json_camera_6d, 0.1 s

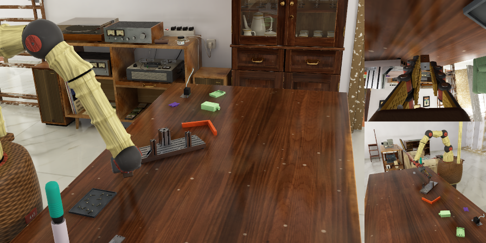R -211 165 1575, -18 20 96, -96 17 -21, 17. Base. Camera 809, -4 -92 -39
{"arm": {"position": [-0.211, 0.165, 1.575], "rotation": [0.211, 0.964, -0.164, -0.961, 0.174, -0.214], "gripper": 0.017}, "base": [0.000, 0.000, 0.000]}

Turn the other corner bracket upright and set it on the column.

{"arm": {"position": [-0.210, 0.173, 1.569], "rotation": [0.121, 0.989, 0.080, -0.973, 0.134, -0.187], "gripper": 0.010}, "base": [0.000, 0.000, 0.000]}
